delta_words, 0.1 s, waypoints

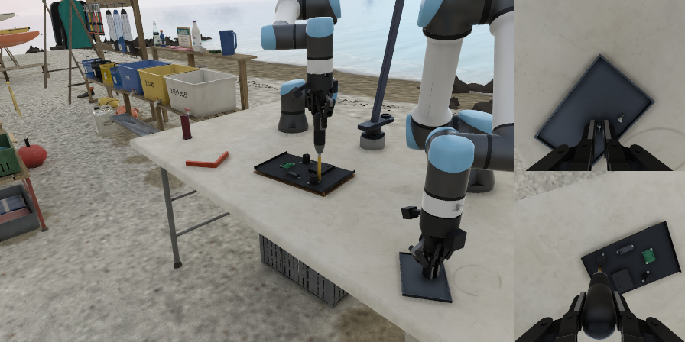R 175 355 1136, 1 100 0, -39 0 92, 36. L 353 561 669, 0 100 0, 92 0 39, 10. Camera 590, -2 41 91, 100 6 0

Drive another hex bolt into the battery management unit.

R right 0 tipleft 1 close 15 L right 1 near 2 cw 1
